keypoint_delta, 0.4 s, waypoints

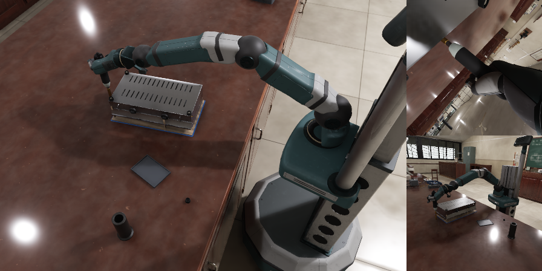R -409 767 992, -59 21 78, -76 17 -62, 0, tips 36 65 101, 20 36 72, 5 35 70. Base. Camera 944, -1 78 63, 100 1 0

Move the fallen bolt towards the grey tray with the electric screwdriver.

R500499499501501501501501501t497510494i502508482m501510484 B500500500
